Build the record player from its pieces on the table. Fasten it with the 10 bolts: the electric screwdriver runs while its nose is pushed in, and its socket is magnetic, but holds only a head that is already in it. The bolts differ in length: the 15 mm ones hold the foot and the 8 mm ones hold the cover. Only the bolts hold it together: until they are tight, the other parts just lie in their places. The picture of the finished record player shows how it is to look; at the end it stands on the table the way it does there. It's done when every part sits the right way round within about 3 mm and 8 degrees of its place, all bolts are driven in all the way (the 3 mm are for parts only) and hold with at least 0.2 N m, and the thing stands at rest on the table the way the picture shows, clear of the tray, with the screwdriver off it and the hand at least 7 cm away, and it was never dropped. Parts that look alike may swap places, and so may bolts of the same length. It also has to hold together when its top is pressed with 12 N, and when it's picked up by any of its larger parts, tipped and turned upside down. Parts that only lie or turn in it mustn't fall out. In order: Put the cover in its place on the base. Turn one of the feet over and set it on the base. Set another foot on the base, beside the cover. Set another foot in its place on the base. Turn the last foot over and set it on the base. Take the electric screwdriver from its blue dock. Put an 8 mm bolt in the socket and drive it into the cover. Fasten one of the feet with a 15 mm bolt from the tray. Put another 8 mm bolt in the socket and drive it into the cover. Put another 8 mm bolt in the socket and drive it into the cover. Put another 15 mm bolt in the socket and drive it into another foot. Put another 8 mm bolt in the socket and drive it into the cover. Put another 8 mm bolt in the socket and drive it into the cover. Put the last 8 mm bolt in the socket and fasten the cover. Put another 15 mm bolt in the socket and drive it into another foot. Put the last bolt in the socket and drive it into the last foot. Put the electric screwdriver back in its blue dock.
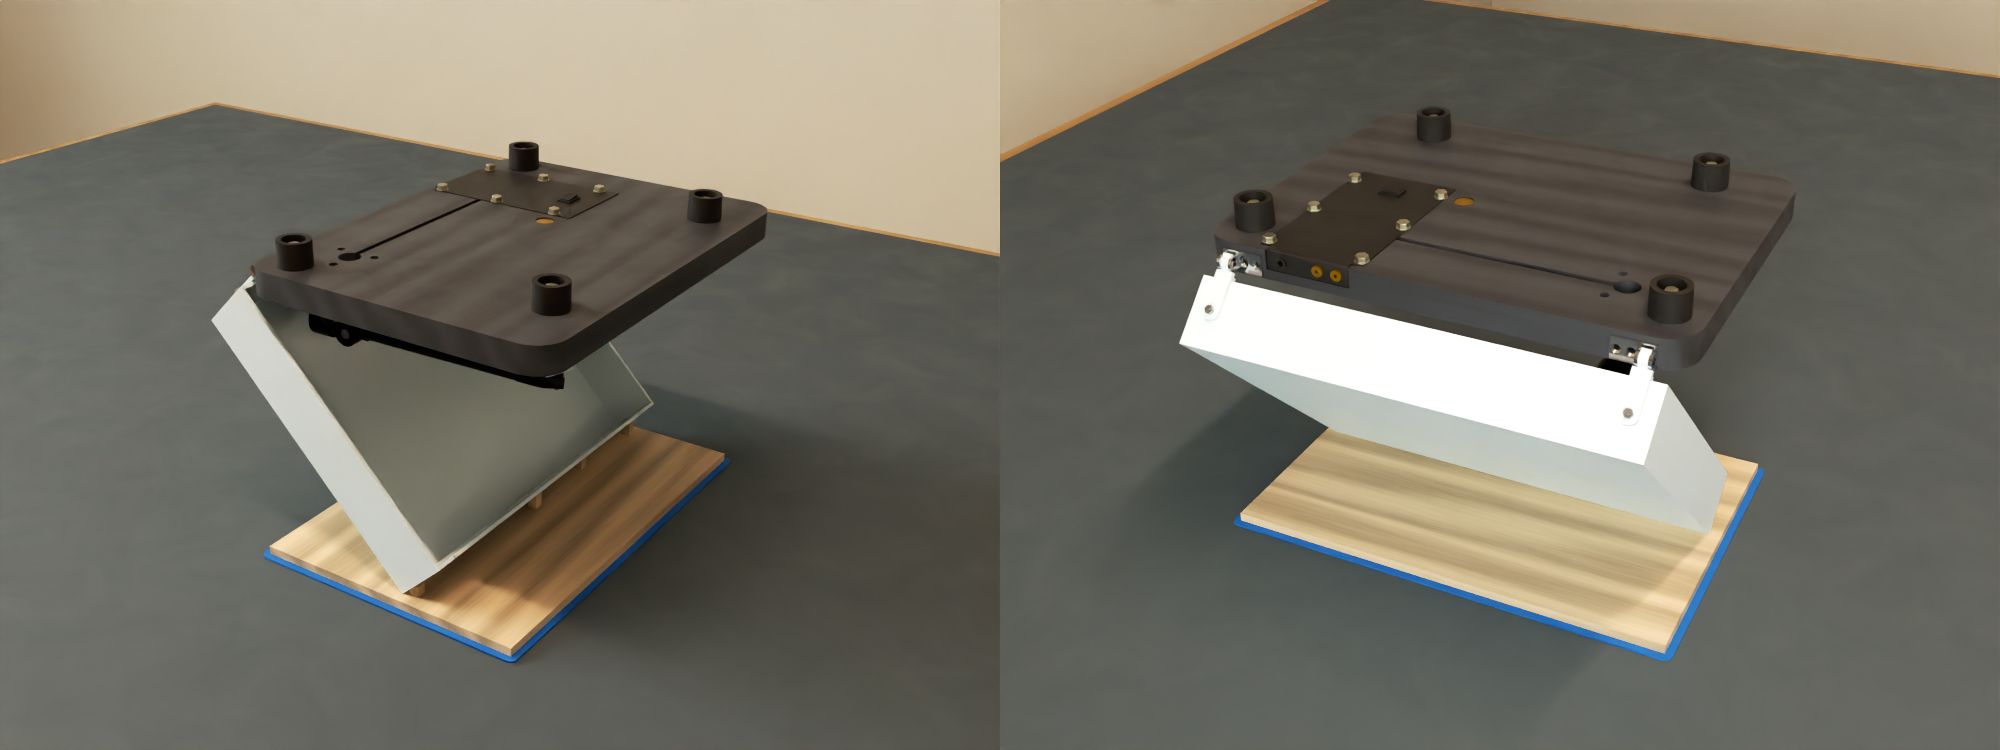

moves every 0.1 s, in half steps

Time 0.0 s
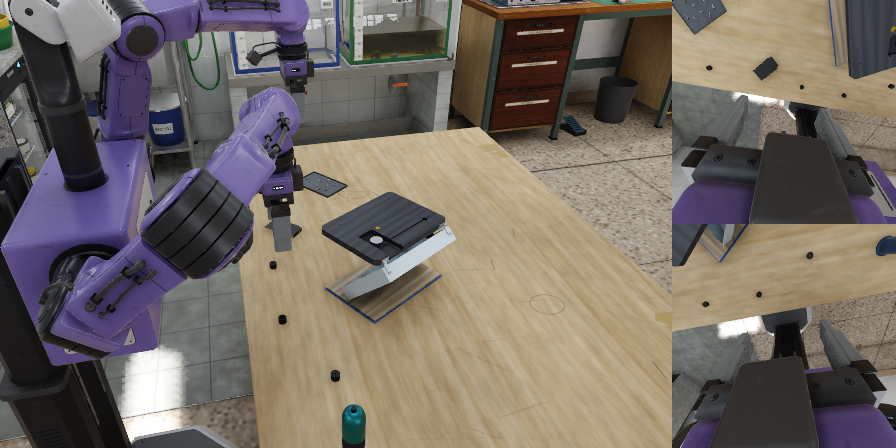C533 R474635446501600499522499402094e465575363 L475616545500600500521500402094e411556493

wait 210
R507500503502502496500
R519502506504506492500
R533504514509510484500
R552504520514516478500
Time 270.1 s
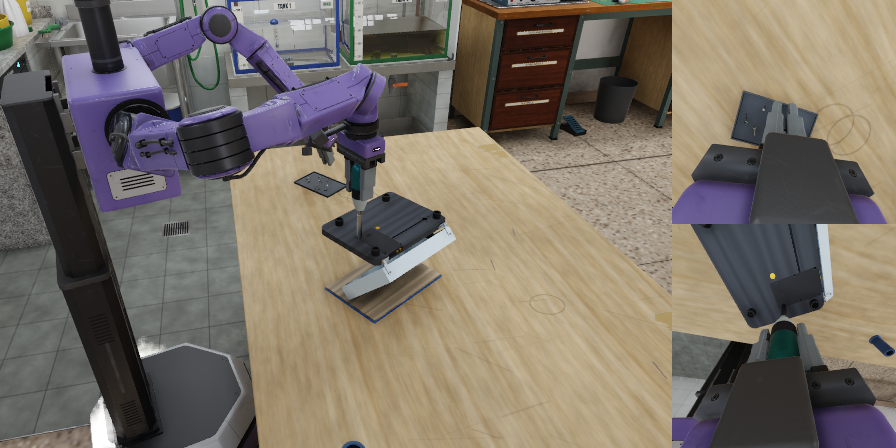C533 R512638486500600500559500419036e458579422 L492691631523592533583500444009e425580607

R498500504
R496500501
hold
R499500498
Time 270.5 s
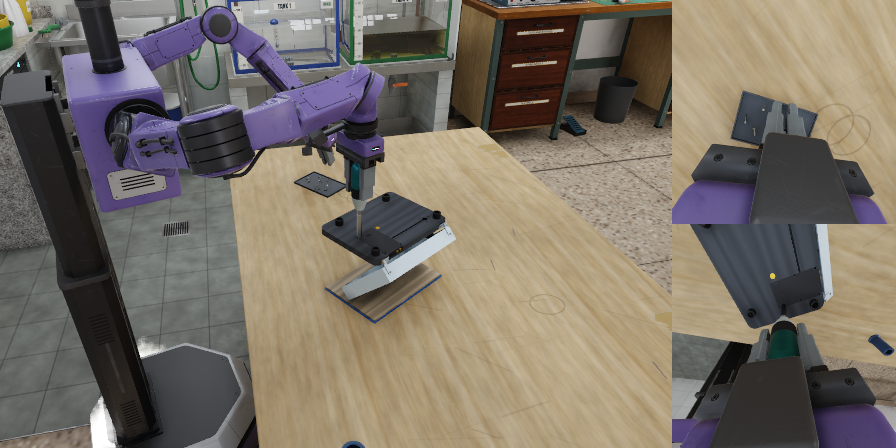C533 R512638486501600499558499419036e458579422 L493691631523592533583500444009e425580607

hold
hold
hold
hold
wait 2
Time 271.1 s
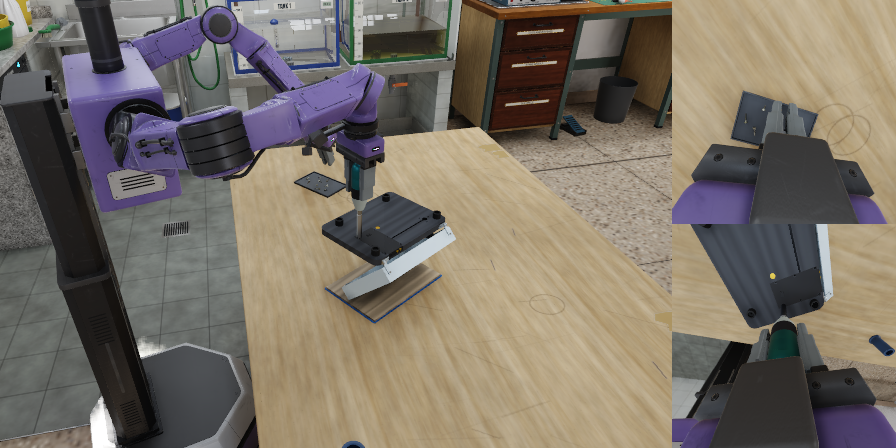C533 R512638486501600499559499419036e458579422 L493691631523592533583500444009e425580607

Re461348575
hold
hold
hold
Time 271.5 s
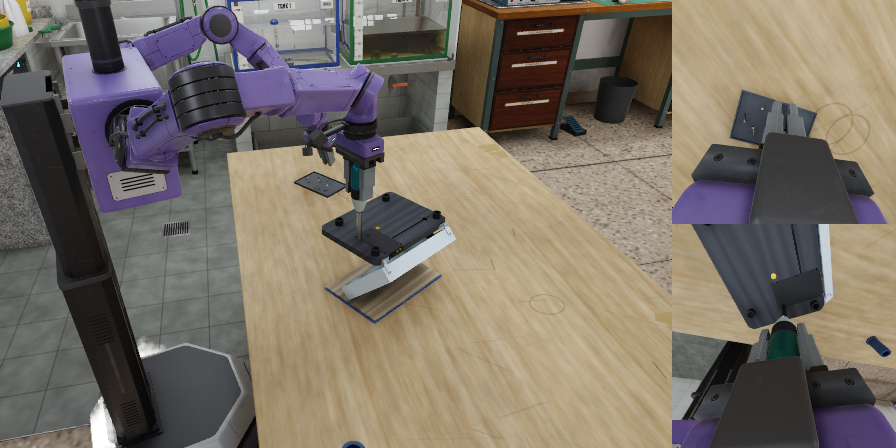C533 R512638486501600498560498420036e454563429 L493691631523591533583500444009e425580607

hold
hold
hold
hold
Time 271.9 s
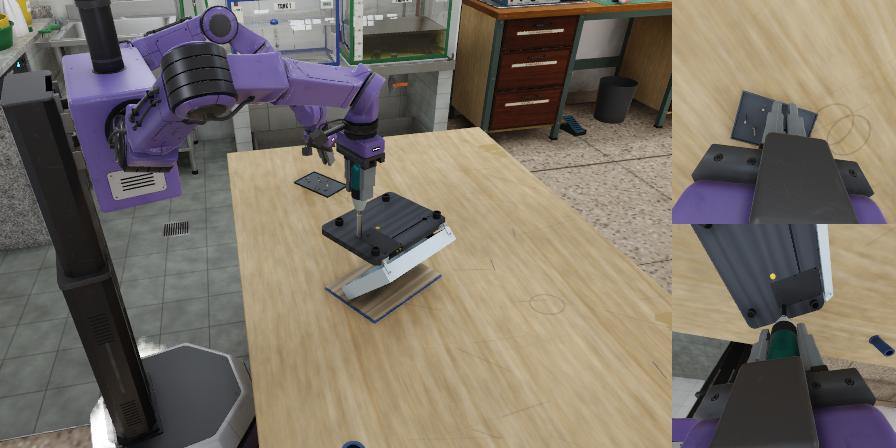C533 R512638486500600500559500419036e453560431 L493691631523592533583500444009e425580607

hold
R498504501
hold
R499506498
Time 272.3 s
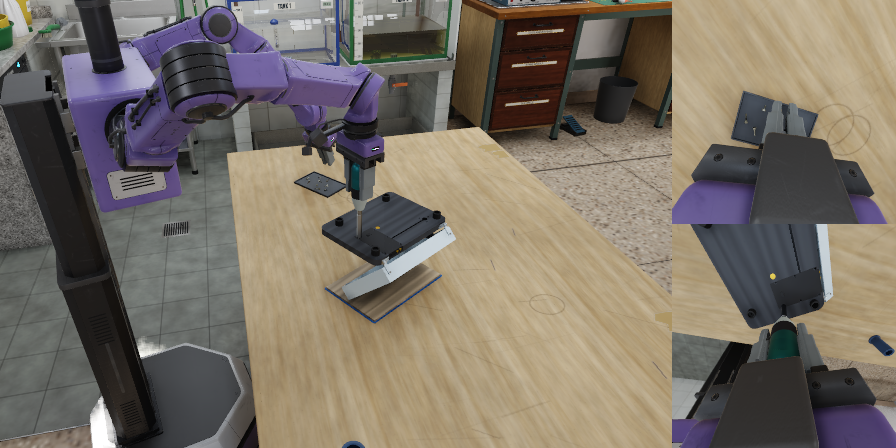C533 R512638486501600499559499419036e453560431 L492691631523592533583500444009e425580607

R499508498
hold
hold
hold
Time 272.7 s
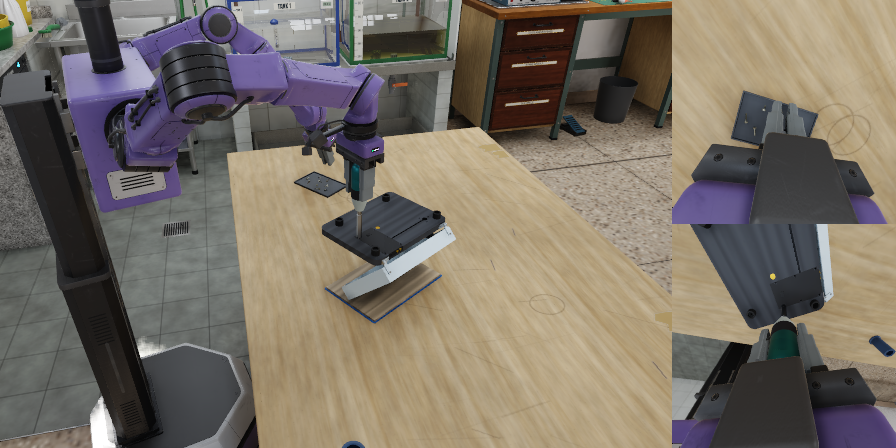C533 R512639486501600499559499419036e453560431 L492691631523592533583500444009e425580607

R500508500
hold
hold
hold
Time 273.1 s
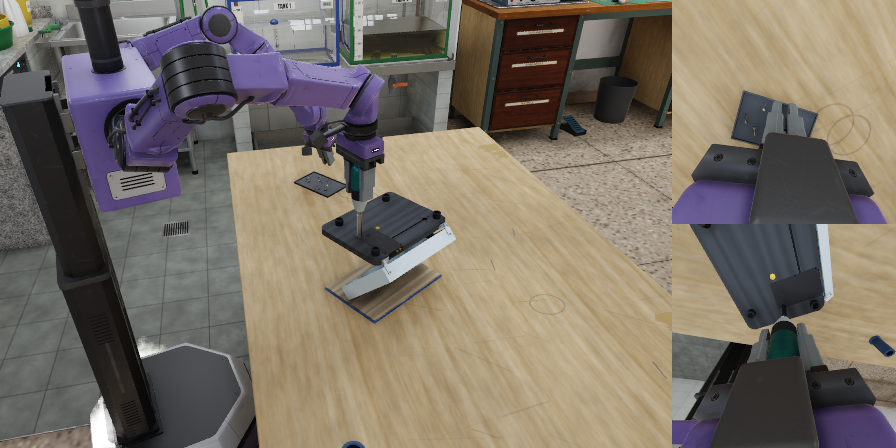C533 R512639486501600499559499419036e453560431 L492691631523592533583500444009e425580607

R499506498
R499508498
hold
hold
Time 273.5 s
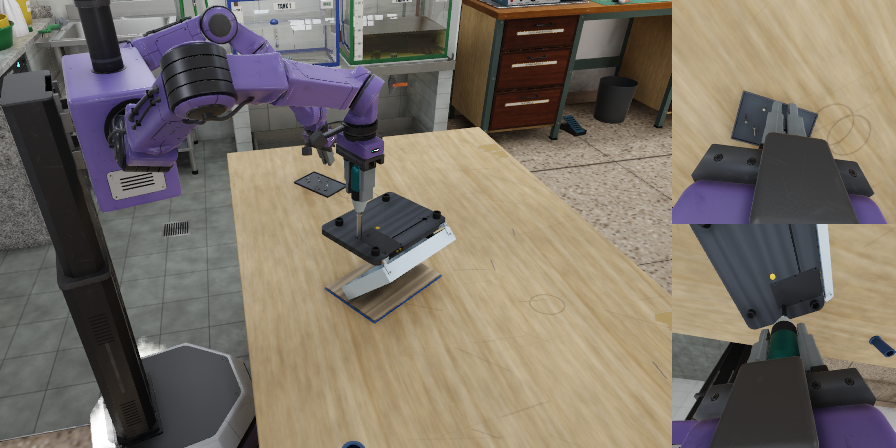C533 R512639486501600499559499419036e453560431 L492691631523592533583500444009e425580607

hold
hold
R499508498
hold
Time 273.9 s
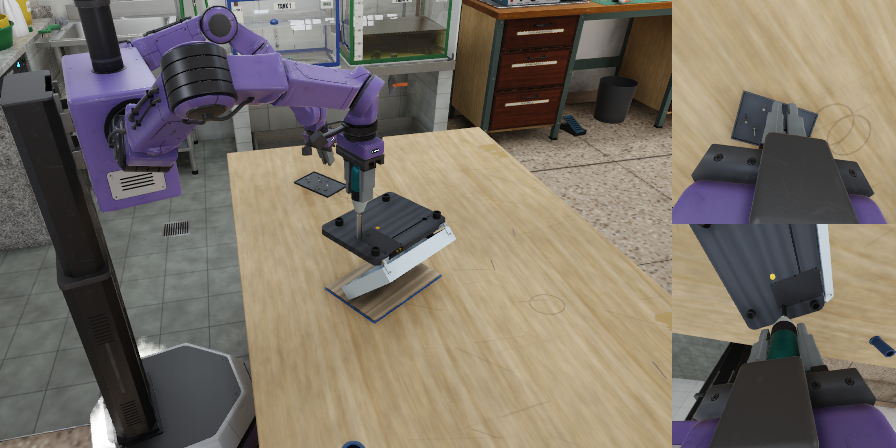C533 R512639486501600499559499419036e453560431 L492691631523592533583500444009e425580607

hold
R500508500
hold
R500508500
